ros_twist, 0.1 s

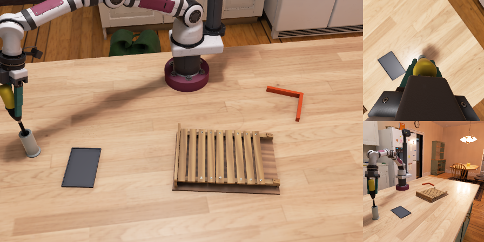R 297 -543 200, 22 -24 -95, -72 -69 1, 34. Camera 1131 -171 995, -67 9 -74, 13 99 0

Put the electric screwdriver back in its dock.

twist: {linear: {x: 0.000, y: -0.002, z: -0.127}, angular: {x: 0.01, y: 0.00, z: 0.03}}
gripper: {position: 0.024}
